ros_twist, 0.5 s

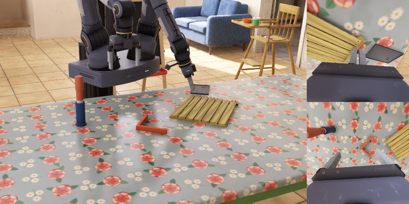R 433 -373 1022, 0 0 -100, 34 94 0, 110. L 463 86 820, 26 23 -94, -71 71 -2, 6. Base. Camera 1514 -1470 1446, -60 72 -36, 76 65 2

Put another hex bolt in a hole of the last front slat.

right_twist: {linear: {x: 0.000, y: 0.000, z: 0.000}, angular: {x: 0.00, y: 0.00, z: 0.00}}
right_gripper: {position: 0.110}
left_twist: {linear: {x: 0.008, y: -0.016, z: -0.034}, angular: {x: 0.11, y: -0.11, z: 0.09}}
left_gripper: {position: 0.000}
cmd_vel: {linear: {x: 0.000, y: 0.000}, angular: {z: 0.000}}
